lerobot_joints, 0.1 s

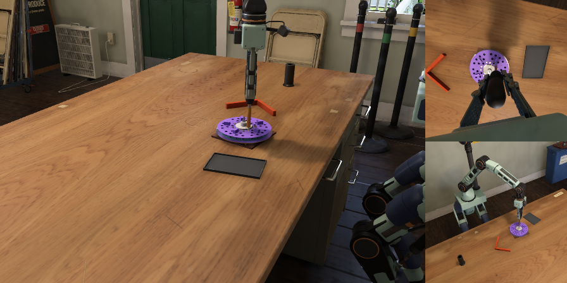R joints -32 38 -2 82 1 60 4, 522 286 159, 1 0 -100, -43 90 -1, 32. Torso joints 306. Base. Camera 110 1312 509, 42 -81 -42, -89 -46 1
{"j1.pos": -31.8, "j2.pos": 37.7, "j3.pos": -2.3, "j4.pos": 82.4, "j5.pos": 1.4, "j6.pos": 59.6, "j7.pos": 4.1, "grip.pos": 23, "t1.pos": 305.8, "forward.pos": 0.0, "left.pos": 0.0, "turn_left.pos": 0.0}

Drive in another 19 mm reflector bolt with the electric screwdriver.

{"j1.pos": -31.9, "j2.pos": 37.7, "j3.pos": -2.3, "j4.pos": 82.6, "j5.pos": 1.4, "j6.pos": 59.4, "j7.pos": 4.1, "grip.pos": 0, "t1.pos": 305.9, "forward.pos": 0.0, "left.pos": 0.2, "turn_left.pos": 0.0}
